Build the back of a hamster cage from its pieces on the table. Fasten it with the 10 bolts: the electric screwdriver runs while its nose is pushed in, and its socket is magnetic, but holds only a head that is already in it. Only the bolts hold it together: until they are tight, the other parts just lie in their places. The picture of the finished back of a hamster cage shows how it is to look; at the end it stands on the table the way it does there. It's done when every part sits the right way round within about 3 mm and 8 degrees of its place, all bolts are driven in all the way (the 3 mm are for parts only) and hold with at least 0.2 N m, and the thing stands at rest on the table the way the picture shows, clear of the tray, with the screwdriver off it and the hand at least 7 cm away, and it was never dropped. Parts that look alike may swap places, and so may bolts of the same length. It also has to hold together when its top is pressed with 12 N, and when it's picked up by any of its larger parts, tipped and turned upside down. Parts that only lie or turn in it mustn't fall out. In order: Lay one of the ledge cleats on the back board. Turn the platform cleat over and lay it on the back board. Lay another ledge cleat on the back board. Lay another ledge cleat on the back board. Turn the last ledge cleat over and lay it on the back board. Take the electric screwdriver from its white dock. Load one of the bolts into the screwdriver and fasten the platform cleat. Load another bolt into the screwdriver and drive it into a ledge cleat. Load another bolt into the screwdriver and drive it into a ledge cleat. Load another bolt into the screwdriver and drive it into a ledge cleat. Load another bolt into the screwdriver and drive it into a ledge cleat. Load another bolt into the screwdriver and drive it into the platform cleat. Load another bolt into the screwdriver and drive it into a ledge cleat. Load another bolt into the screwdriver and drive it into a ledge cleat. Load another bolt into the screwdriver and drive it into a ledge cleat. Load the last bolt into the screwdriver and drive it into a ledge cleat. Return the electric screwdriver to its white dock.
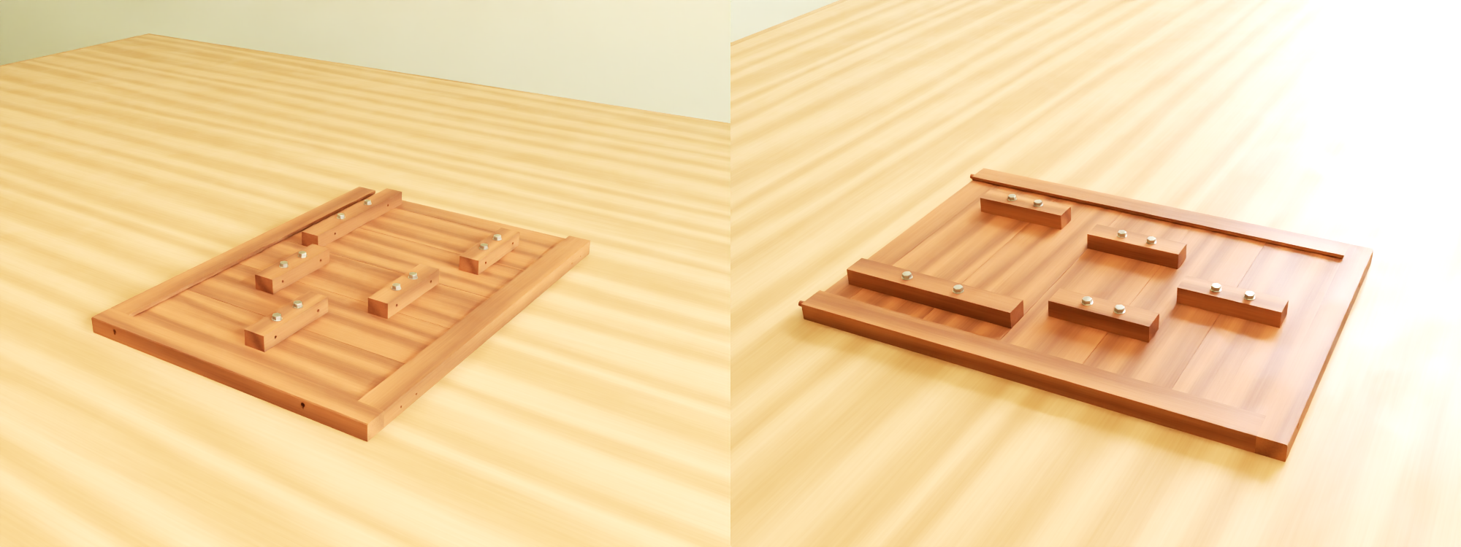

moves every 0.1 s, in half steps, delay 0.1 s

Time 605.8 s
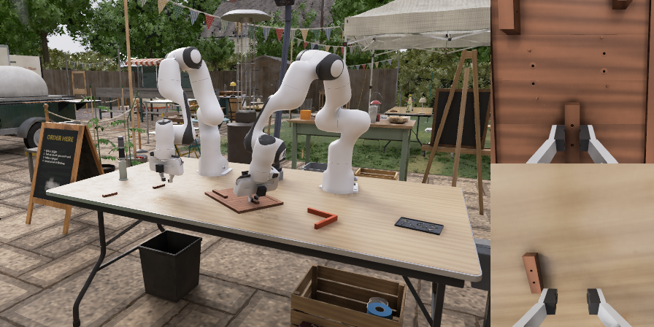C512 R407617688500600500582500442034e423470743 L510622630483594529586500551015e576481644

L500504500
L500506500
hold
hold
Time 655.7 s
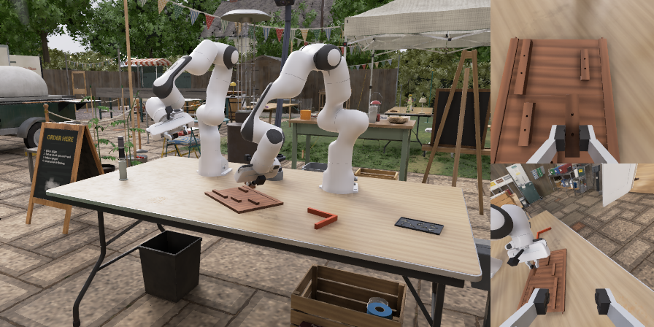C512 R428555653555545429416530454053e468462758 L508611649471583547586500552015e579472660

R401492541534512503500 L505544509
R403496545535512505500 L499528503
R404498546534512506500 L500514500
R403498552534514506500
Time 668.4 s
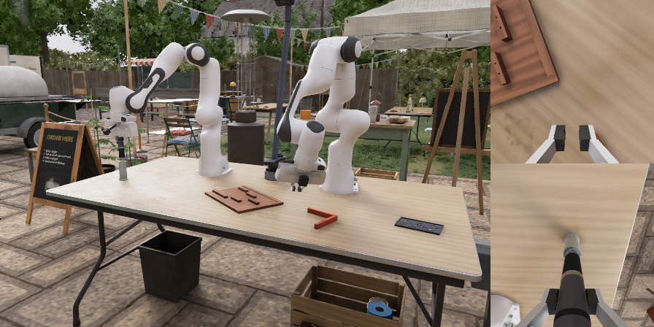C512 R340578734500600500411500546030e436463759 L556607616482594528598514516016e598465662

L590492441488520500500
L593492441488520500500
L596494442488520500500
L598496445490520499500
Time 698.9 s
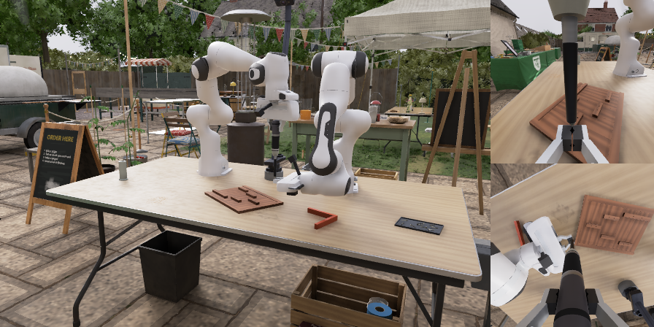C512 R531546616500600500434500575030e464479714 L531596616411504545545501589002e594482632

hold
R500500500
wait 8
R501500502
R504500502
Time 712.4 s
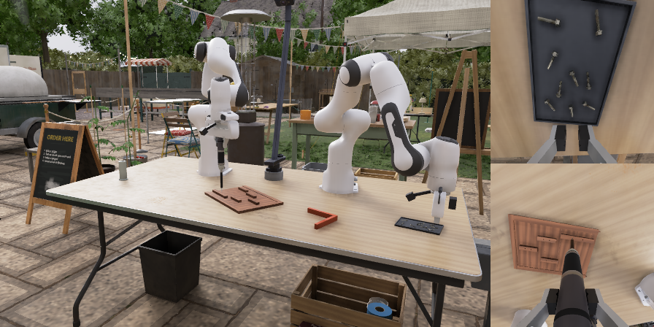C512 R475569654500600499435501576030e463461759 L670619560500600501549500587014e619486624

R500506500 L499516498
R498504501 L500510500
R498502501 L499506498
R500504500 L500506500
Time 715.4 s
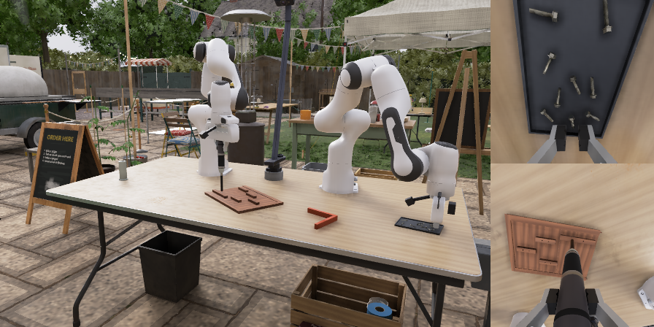C512 R475573654500600499435501576030e462462755 L670623560500600500549500587014e620489622

R500512500
hold
R499510503
hold
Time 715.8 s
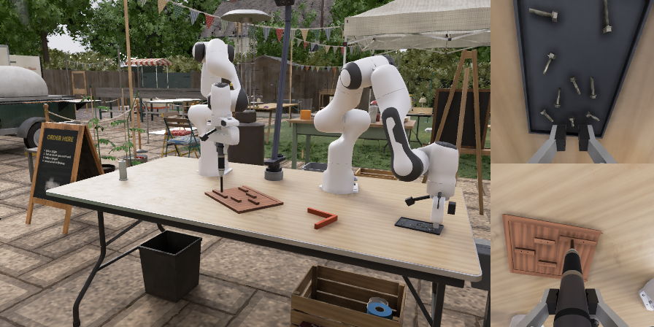C512 R475574654500600500435500576030e462462754 L670623560500600500549500587014e620489622

hold
hold
R499512503 L500504500
R499510503 L501506502
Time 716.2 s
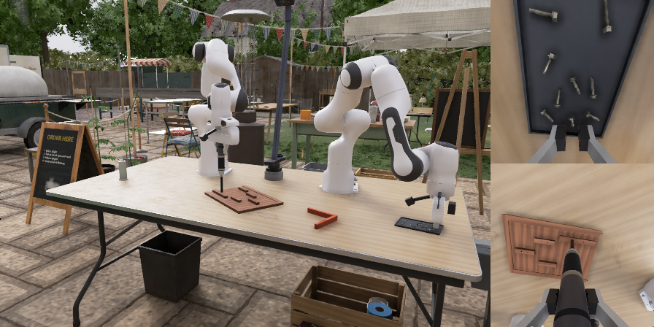C512 R475574654500600500435500576030e462462754 L670623560500600500549500587014e620489622

L501508502
R501508502 L502506499
hold
L502502499
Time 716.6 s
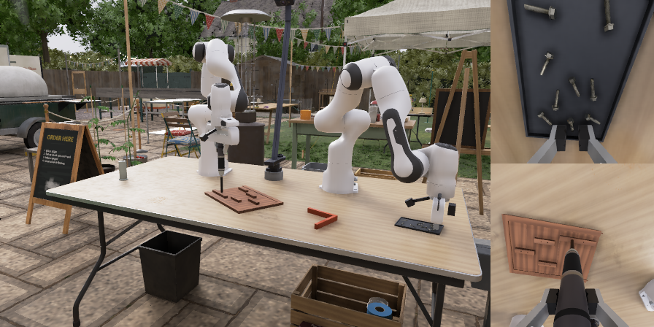C512 R475575654500600500435500576030e462462754 L670624560500600500549500587014e620490621

hold
hold
hold
hold
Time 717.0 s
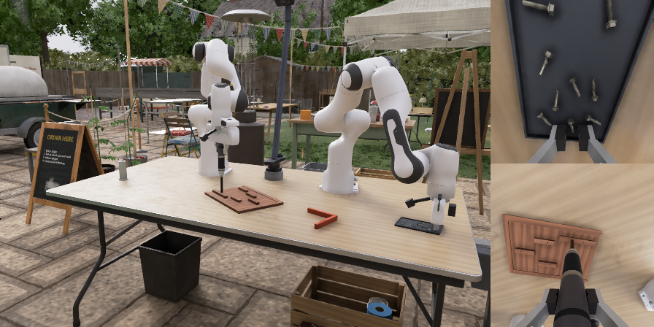C512 R475575654500600500435500576030e462462754 L670625560500600500549500587014e620490621

hold
R498508501
hold
hold
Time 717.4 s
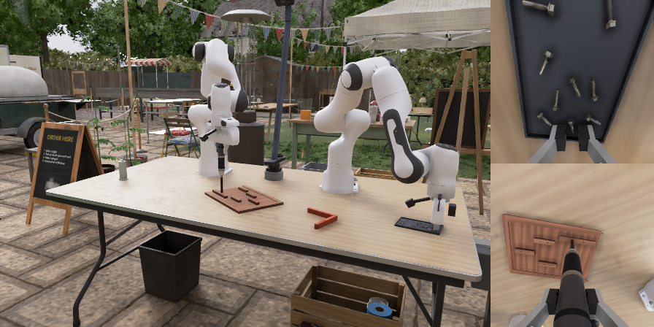C512 R475575654500600500435500576030e462462754 L670625560500600500549500587014e620490621

hold
hold
R501508502
hold
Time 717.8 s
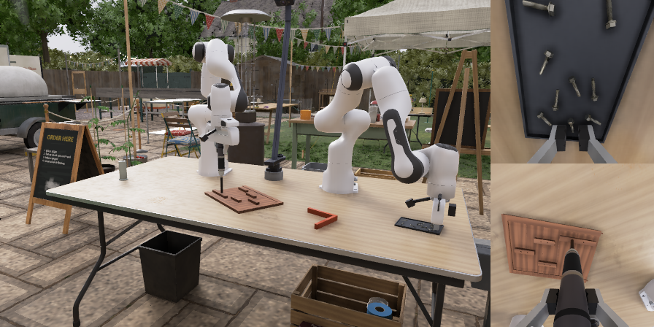C512 R475575654500600500435500576030e462462754 L670625560500600500549500587014e620490621

hold
hold
R498508501
hold
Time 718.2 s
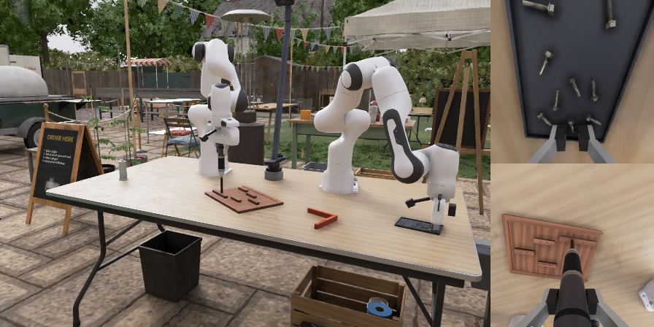C512 R475575654500600500435500576030e462462754 L670625560500600500549500587014e620490621

L500502500
hold
R501508502
hold
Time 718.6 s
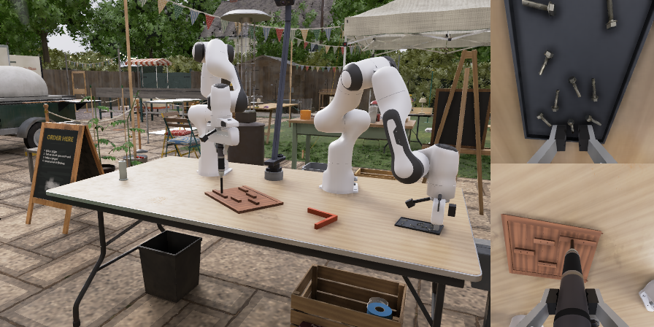C512 R475575654500600500435500576030e461462754 L670625560500600500549500587014e620490621

hold
hold
R499508503
hold
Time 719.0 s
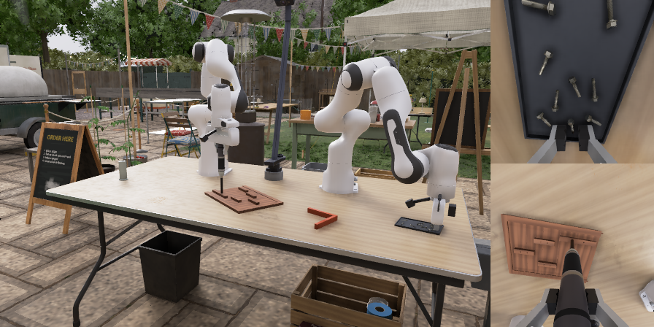C512 R475575654500600500435500576030e461462753 L670625560500600500549500587014e620490621

hold
hold
hold
R500508500
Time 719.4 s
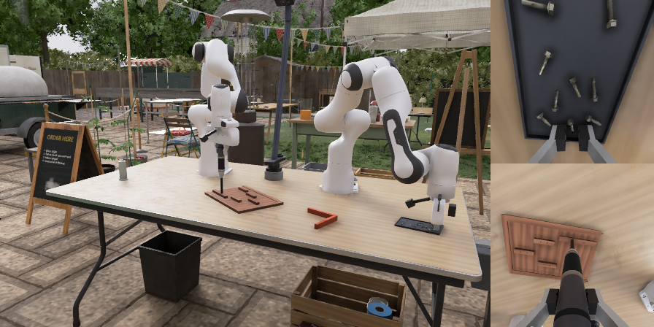C512 R475575654500600499435501576030e461462753 L670625560500600500549500587014e620490621

hold
R499508503
R499508503
hold
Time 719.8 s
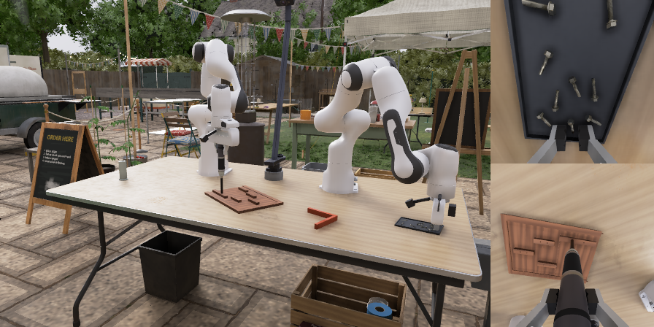C512 R475576654500600500434500575030e461462753 L670625560500600500549500587014e620490621

hold
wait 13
L500500500500500500486
hold
hold
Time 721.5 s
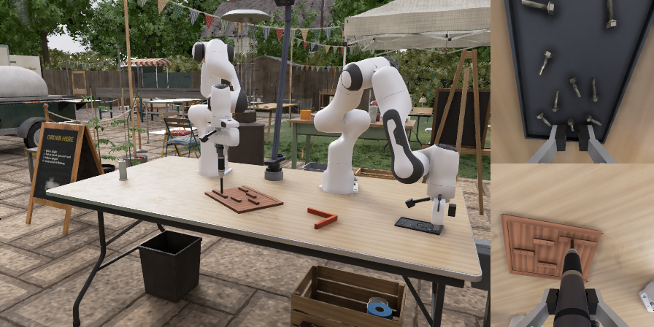C512 R475576654500600500435500576030e461462753 L670625560500600500549500587014e620490621

hold
hold
L500494500
L500486500
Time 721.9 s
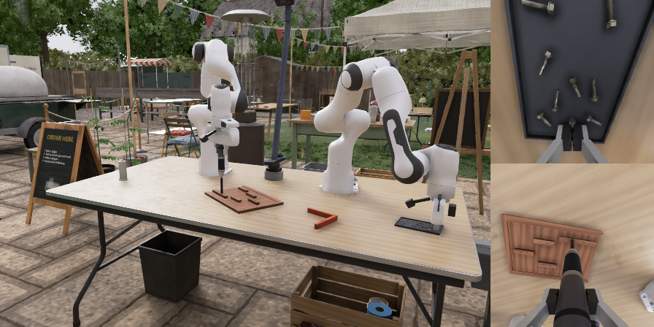C512 R475576654500600500435500576030e461462753 L670625560500600500549500587002e620490621

L500478500
L500476500
L500482500
hold
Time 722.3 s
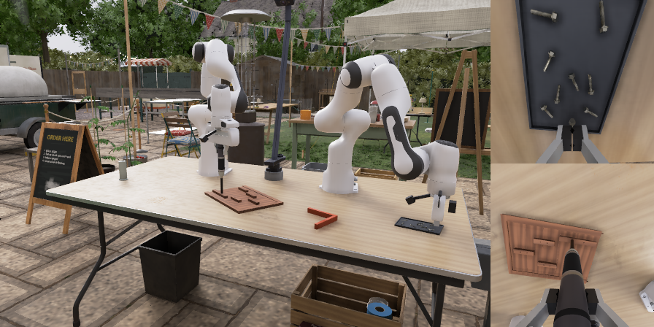C512 R475576654500600500435500576030e461462753 L670621560500600500549500587002e620487623

hold
L500500500
hold
hold
hold
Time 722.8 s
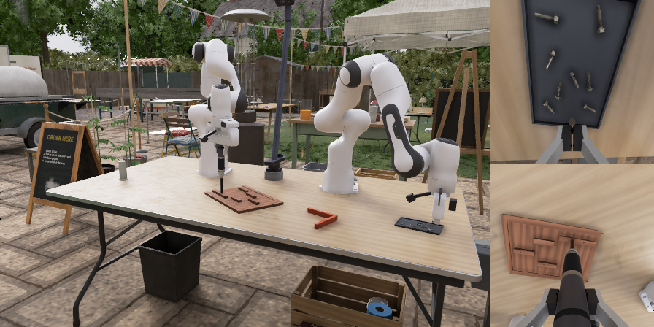C512 R475576654500600500435500576030e461462753 L670620560500600500549500587002e620487623

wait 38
R510508490507500505500 L490492503501500502500
R529506470518500515500 L474476511502500508500
R543508454526500522500 L446466522507500517500
R545514451529500522500 L419470531514500524500
R544520452528498521500 L398478539517500529500
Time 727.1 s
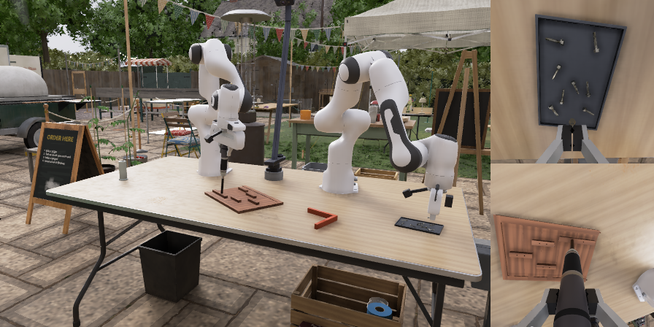C512 R480575648488599512436484575030e457464741 L665616562494600502549501587002e619483627

R543522450527498519500 L393482543518500531500
R538516455522500515500 L393480546518498531500
R532502463515500510500 L390482545519498533500
R532476472 L391482543517500534500
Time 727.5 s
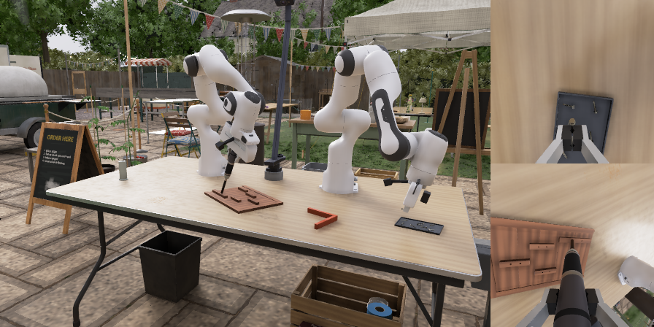C512 R489579638471590533442456569029e455477716 L643612571474596513548501587002e617476635

R537444476496500498500 L393486543517500534500
R547420477491500492500 L395486542517500534500
R550408478487500489500 L392486544519498533500
R550412478487500489500 L391484543518498531500
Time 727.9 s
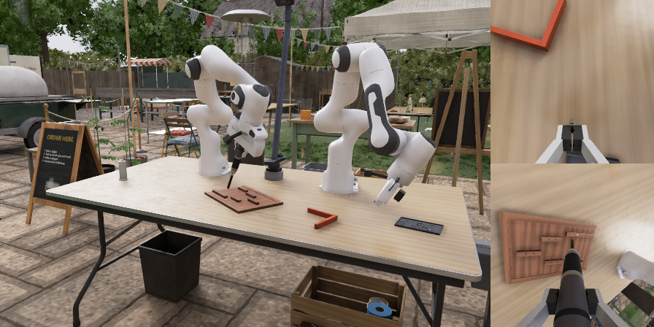C512 R498567632474592530440460570030e458477716 L618608581451583525548502588002e615473639

R552412474487500489500 L392482542516500532500
R555416471487500489500 L394484541517500534500
R558418469486500487500 L395486542519498533500
R566426466482500485500e507504496 L394488545519498533500
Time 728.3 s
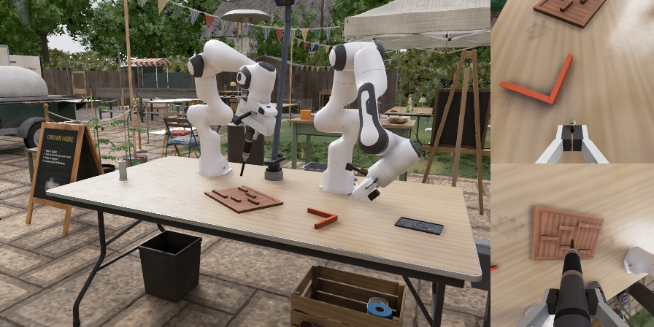C512 R508551628481596522438471573030e460476718 L598605588436569533547502588002e614473640

R575438461478500483500 L393486543516500532500
R576458460477500481500 L392486544516500532500
R576480463477500481500 L393484543518500531500
R557500471482500485500 L396486544519498533500
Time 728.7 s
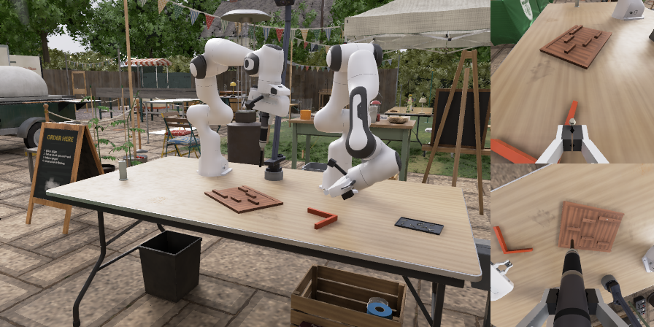C512 R525537619495600506435492576030e463478716 L572602598421546541546501589002e609475637

R533514485491500492500 L395486542517498534500
R512516493495500496500 L395488542516498532500
R503510498 L395488542518500531500
L400488539517500529500
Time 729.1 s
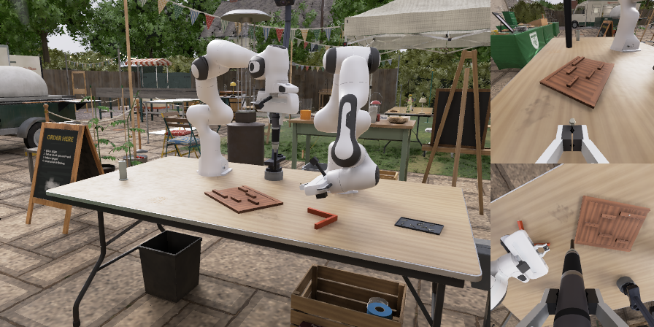C512 R531539616500600499435501576030e463478715 L551599607413522544546501589002e605479632

L411486538514498524500
L429484532509498516500
L450488525
L471492514
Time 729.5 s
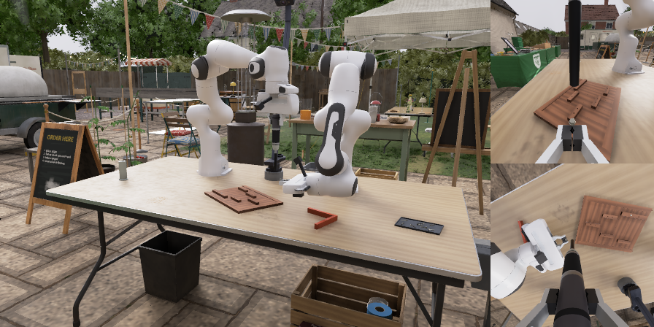C512 R531540616500600499435501576030e463478715 L535596613411506545545500589002e601482629

L490496506
hold
hold
hold
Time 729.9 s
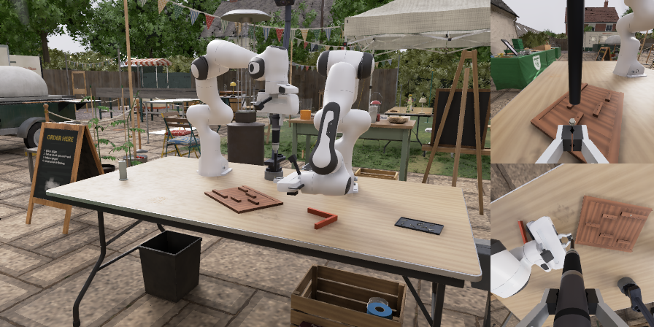C512 R531540616500600499435501576030e463478715 L531595615411505545545500589002e600481630

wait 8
R499510498
R498522497
R498528497
R499520498
R500512500
